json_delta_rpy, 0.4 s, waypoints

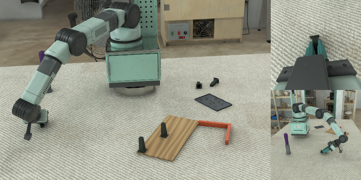R 333 -402 24, -76 5 -64, 6 100 1, 15. Camera 1819 -7 840, -91 0 -42, 3 100 -4

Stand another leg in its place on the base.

{"arm": {"position": {"x": 2.9, "y": 5.2, "z": 35.4}, "rotation": {"roll": 2.7, "pitch": -0.5, "yaw": 2.4}, "grip": 0.00}}
